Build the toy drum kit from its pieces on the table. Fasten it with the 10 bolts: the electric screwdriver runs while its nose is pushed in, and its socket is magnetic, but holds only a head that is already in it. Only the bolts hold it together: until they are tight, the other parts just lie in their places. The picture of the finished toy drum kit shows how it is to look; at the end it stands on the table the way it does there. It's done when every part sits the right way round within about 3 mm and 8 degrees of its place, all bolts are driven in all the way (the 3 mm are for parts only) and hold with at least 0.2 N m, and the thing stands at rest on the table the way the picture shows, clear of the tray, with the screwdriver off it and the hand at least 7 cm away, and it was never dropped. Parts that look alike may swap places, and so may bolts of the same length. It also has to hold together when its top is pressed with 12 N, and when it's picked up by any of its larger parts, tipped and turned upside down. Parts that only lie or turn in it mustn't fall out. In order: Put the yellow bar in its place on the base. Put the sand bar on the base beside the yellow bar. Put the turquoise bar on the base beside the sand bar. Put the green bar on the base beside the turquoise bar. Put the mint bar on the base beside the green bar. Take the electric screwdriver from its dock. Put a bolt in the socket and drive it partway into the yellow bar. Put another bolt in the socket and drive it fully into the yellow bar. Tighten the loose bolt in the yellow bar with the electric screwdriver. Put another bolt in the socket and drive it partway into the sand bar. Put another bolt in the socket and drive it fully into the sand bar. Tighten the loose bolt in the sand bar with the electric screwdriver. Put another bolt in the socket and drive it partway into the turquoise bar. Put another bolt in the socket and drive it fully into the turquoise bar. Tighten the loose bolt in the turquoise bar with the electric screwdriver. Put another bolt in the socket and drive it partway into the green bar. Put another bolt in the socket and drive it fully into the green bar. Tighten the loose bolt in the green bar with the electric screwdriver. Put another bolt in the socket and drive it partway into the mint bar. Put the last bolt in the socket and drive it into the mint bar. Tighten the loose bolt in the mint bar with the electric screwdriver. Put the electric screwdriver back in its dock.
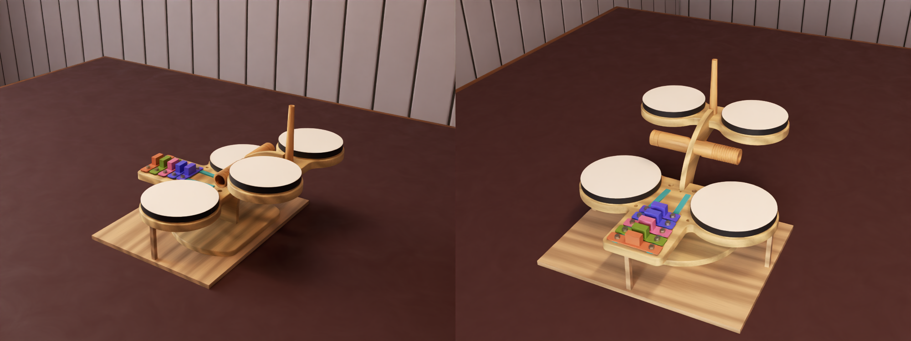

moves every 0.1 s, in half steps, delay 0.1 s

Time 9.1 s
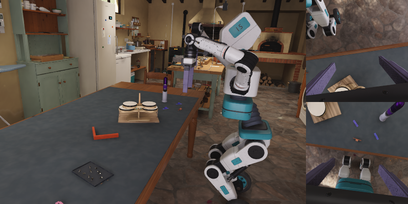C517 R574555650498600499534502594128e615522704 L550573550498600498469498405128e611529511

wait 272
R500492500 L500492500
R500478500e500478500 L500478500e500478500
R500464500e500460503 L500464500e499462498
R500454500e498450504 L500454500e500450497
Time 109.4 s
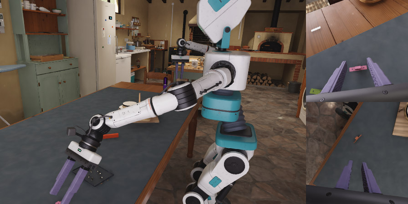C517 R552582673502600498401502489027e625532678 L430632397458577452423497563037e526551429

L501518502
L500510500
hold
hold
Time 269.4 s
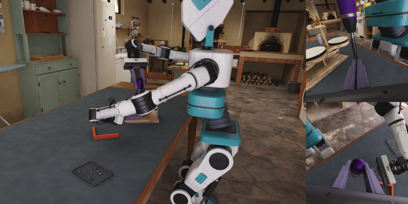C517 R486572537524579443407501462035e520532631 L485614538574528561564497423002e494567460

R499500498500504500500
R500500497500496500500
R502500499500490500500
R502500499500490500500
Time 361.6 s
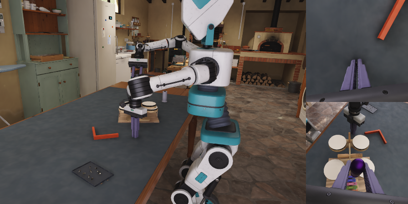C517 R475581609497579438400502507035e550514667 L480638531499600503420498560006e491551458

hold
hold
hold
hold
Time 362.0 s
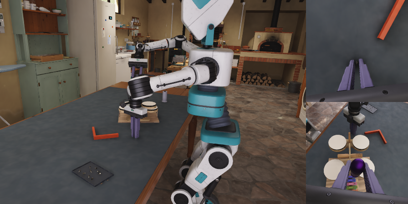C517 R475581609497579438400502507035e550514667 L480638531499600503420498560013e491551458

L500496500
L500490500
L505484504500502500497
L513484510500510500506
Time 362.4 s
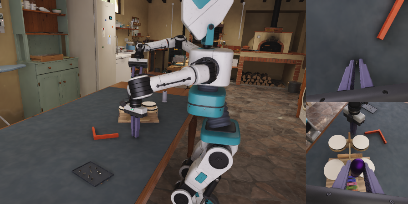C517 R475581609497579438400502507035e550514667 L480636531499600503420498560010e491550458

L516486515499514498500
L515490517499512498500
L510496513500510500500
hold
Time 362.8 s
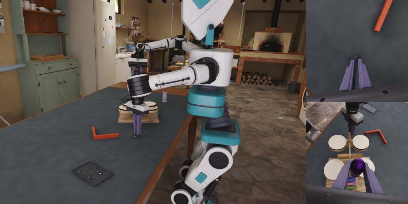C517 R475581609497579438400502507035e550514667 L483634534500600502425498566009e490550460

hold
hold
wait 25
L502500499500502500500
L499504496500512500500e499492498
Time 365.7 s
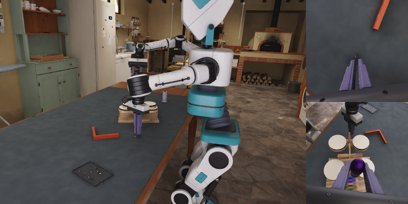C517 R475581609497579438400502507035e550514667 L484634534500600502426498568009e489550460

L497508492500522500500
L497510492500524500500
L498510494500520500500
L499512496500512500500
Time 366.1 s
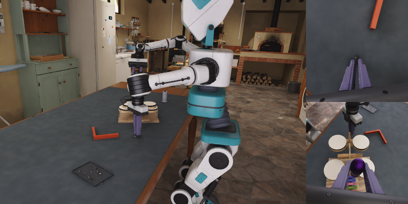C517 R475580609497579438400502507035e550514667 L483636533500600502437498578009e490549460

L500512497
L500510500
L500506500
hold
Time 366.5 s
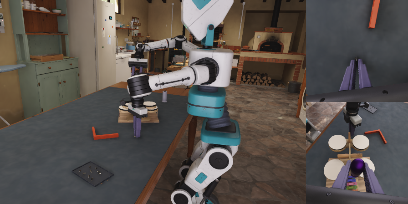C517 R475580609497579438400502507035e550514667 L483638533500600502440498580009e490550460

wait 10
L500502500500500500503
L500502500500500500503
L502502499500500500503
L502502499500500500503
L502502499500500500496
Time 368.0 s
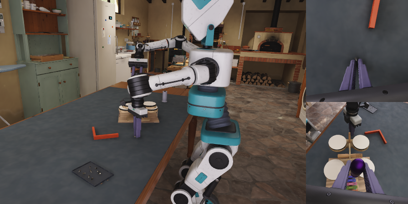C517 R475581609497579438400502507035e550514667 L483638533500600503440498580012e490550460

hold
hold
L500502500
hold
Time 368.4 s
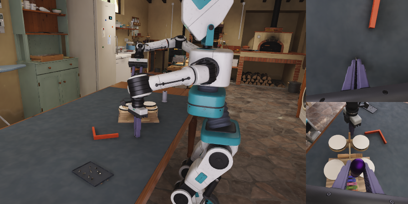C517 R475580609497579438400502507035e550514667 L483638532500600503440498580003e490550460

L500502500500500500495
hold
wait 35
L500500500
L500490500
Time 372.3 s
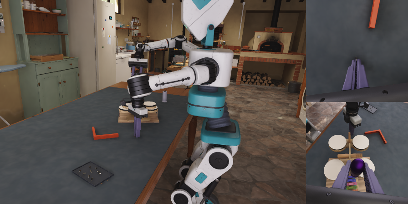C517 R475580609497579438400502507035e550514667 L483638532500600502440498580002e490550460

L500478500498498501500
R500488500 L502472499494478505500
R502474499 L505474496487456512500
R504458489500496500500 L508480494479440515500
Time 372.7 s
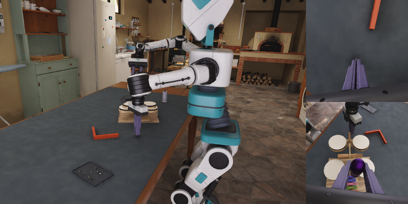C517 R475579609497579438400502507035e550513667 L483634532497600499431499573002e489548462

R512448476500492500500 L511486492475430516500
R522442456500486500500 L512488489473424515500e479500565
R534438438500480500500 L514488489471424511500
R540442423500476500500 L517488490469424505500
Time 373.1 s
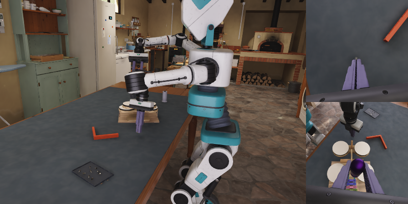C517 R478568602502579438400502499035e550508663 L485630530492597477404498528002e484549475

R542448419500474500500 L521490492468424501500
R546458414500474500500 L522488493469426498500e492496553
R546468411500472500500 L525488494471426494500e493476548
R549476409498472501500 L525486497473426490500e496478535
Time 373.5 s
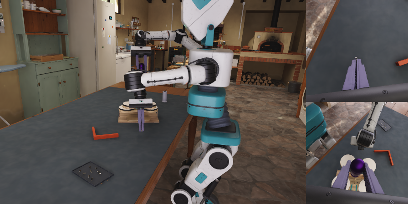C517 R488558584514579441402502480035e546502656 L489628528512588455404498472002e482548487

R549484409498472501500 L524486499474426485500
R551492410499472498500 L527486503476426481500
R549496409499472498500 L529488506479426478500e502522486
R549506409500472500500e469496441 L528486507483424477500
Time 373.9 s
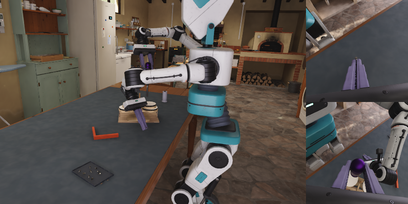C517 R499555564527579445409502459035e539499647 L495625528549575455434498425002e483551489

R546516411500472500500 L524484509485424473500
R543526414498474501500 L522484513491426472500
R540540423498476501500 L522486516495426469500
R530542446499482498500 L519484519499424468500
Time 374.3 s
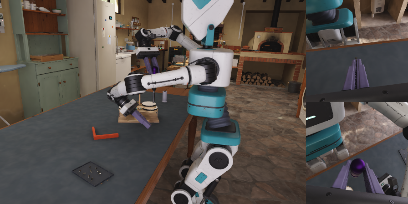C517 R508560545537579451419501441035e532500634 L501622530580559486485498401002e485556477

R517542470499490498500 L516484518505426469500
R505536486 L513482520509426471500
R503526498500498500500 L510482520511426472500
R501514502 L514482522511438477500
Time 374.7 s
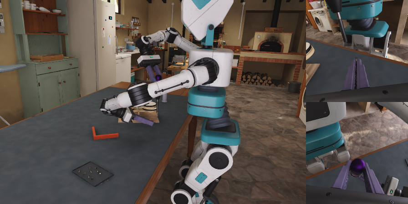C517 R512568538541579454424501435035e529503630 L504619533586541530533499406002e492561461

L519482526510456483500
L523484525506476491500e533512463
R498498501 L521488519
L513496510
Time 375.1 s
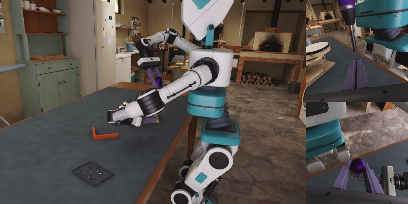C517 R512570538541579454424502435035e528504630 L509615538574528561564497423002e502563445

L505498504
hold
hold
hold
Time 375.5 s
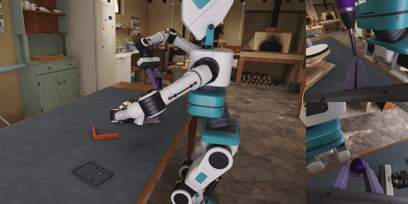C517 R512570538541579454424502435035e528504630 L510615539574528561564498423002e502563445

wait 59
R500504500
R500508500
R501508502
R500506500
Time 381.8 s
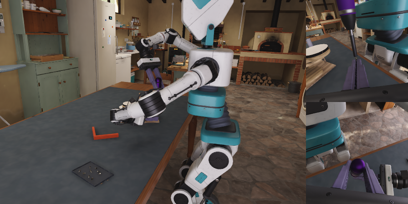C517 R512572538541579454424502435035e528505630 L510615539574528561564498423002e502563445

hold
R500500500
R500500500500502500500
hold
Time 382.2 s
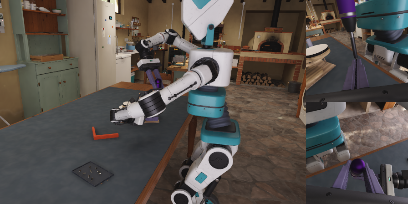C517 R512573538541579454424502435035e527505630 L510615539574528561564498423002e502563445

R503498500
hold
R501500504500496500500
R498500504500492500500
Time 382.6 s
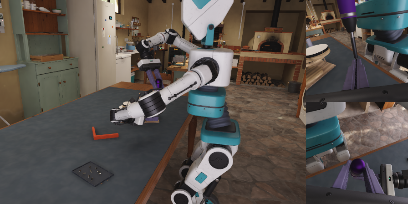C517 R512573538540579454424501435035e528505630 L510615539574528561564498423002e502563445

R497500500500490500500
hold
R500500497500500500500
R502498499500508500500
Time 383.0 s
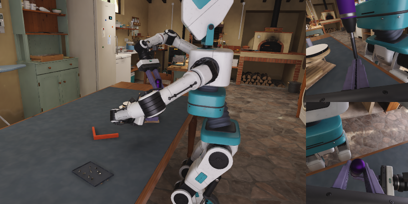C517 R512573538543579456427502432035e526506629 L510615539574528561564498423002e502563445

R501498502500516500500
R500500503500518500500
R498500501500514500500
R497500500502508499500
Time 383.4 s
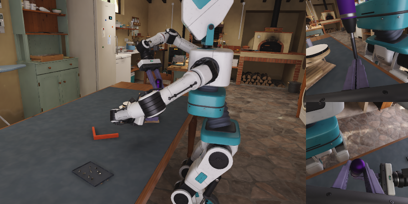C517 R512573539538579451420501440035e529504632 L510615539574528561564498423001e502563445

R497498500502500499500
R500498500500494500500 L500500500
R501498502501490502500
R501498502501490502500
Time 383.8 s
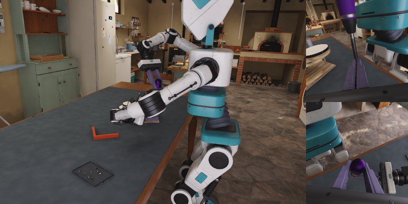C517 R512573538539579452421502439035e528505631 L510615539574528561564498423001e502563445

hold
hold
R500498500
hold
hold
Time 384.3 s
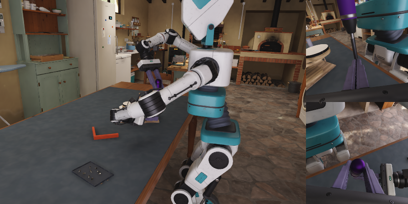C517 R512573538540579454423502436035e528505630 L510615539574528561564498423001e502563445

hold
hold
hold
hold
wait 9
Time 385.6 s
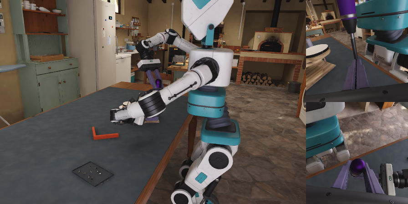C517 R512573538540579454423502436035e528505631 L510615539574528561564498423001e502563445

hold
hold
hold
hold
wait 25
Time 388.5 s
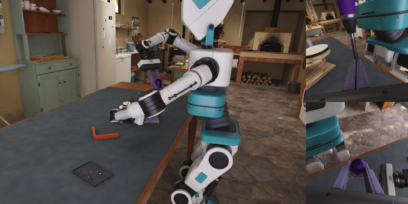C517 R512573538540579454423502436035e528505631 L510615539574528561564498423001e502563445

hold
hold
hold
hold
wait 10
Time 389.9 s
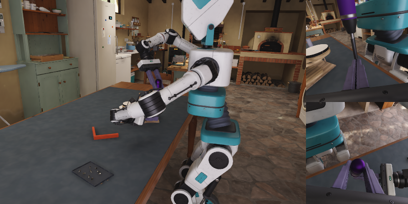C517 R512573538540579454423502436035e528505631 L510615539574528561564498423001e502563445

hold
hold
hold
hold
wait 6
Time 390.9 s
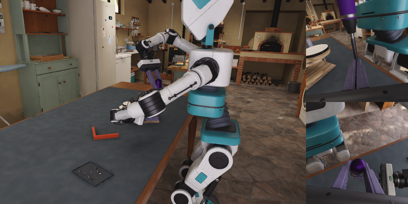C517 R512573538540579454423502436035e528505630 L510615539574528561564498423001e502563445

hold
hold
hold
L500500500500500500514
L500502500500500500512
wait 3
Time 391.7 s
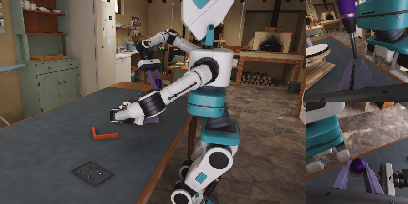C517 R512573538540579454423502436035e528505630 L510615539574528561564498423015e502563445

R501492502 L494500495
R500478503 L485502486
R489464518498506501500 L474488492494498499500
R473454545498514501500 L468466507489496498500
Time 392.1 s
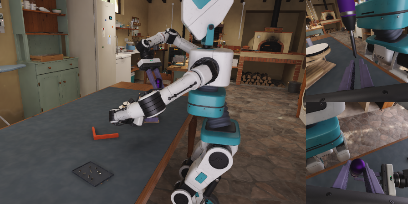C517 R512570539540579454423502437035e529503632 L508615538574528561564497423013e502563445

R464452569497520500500 L466440525482496499500
R457458584499526498500 L469422538477494499500
R454468589500528500500 L466418548473490500500
R453478592500528500500e542492554 L463422555470488500500
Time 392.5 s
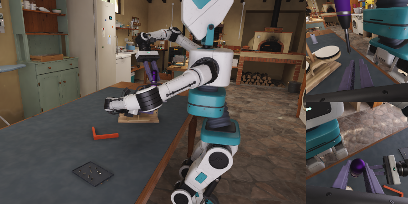C517 R503561555531579447413501451035e537501645 L500601544572536559567485427013e497555448

R452488593500530500500 L458430564468486501500
R451498596500530500500 L451440571465482503500e458440558
R450508597502528499500 L444454576463478507500
R450516597502528499500 L441468581463474510500
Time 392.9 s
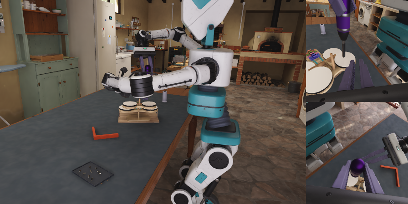C517 R493559575518579441404501471035e545501656 L490586558564553556575470441013e489543460

R450526594500528500500 L436486585463472515500
R451532591501528502500 L431496588467468519500
R454542586501528502500 L431512588471464521500e486446585
R457550579500526500500e512534523 L431528586476464525500
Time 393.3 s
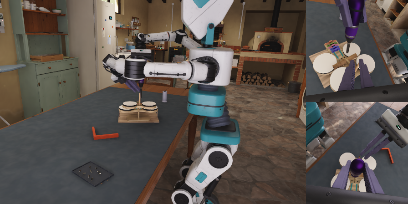C517 R482566596506579439400501492035e550507663 L477583577545573551589467468013e483531479

R466552568500520500500 L434544579482466526500
R472546550500514500500 L437560574487466527500
R484540529500510500500 L446578565493470525500
R493530510 L453584557497474522500
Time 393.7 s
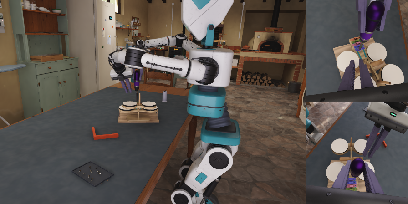C517 R476576608498579438400501505035e550512666 L465592592521585548598480493013e483527492

R498518501 L460584550500478520500
L466580542501482519500
L476566528502486513500
L490548513
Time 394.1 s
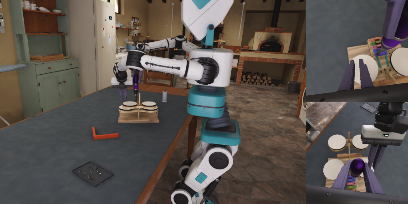C517 R474581610496579438400501507035e550514667 L455611605499587549599495510013e483533506

R502498499 L497530502
L500518500
L500510500
L499510498498500501500
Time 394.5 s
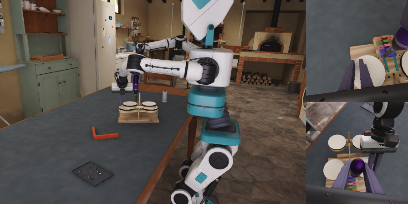C517 R475581609496579438400501507035e550514667 L454617606497587549599496512013e483536506

L499510498
L502510499
L502510499
hold
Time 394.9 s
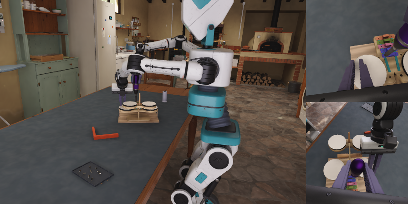C517 R475581609496579438400501507035e550514667 L454617606496587549599497512013e483536507

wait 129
R500500503
R501504504
R501506504
R500506503
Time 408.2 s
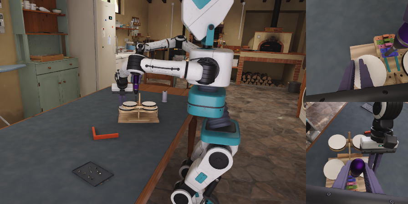C517 R475581610496579438400501507035e550514667 L454617606496587549599497512013e483536507

R498504501
R498506501
hold
R500502500
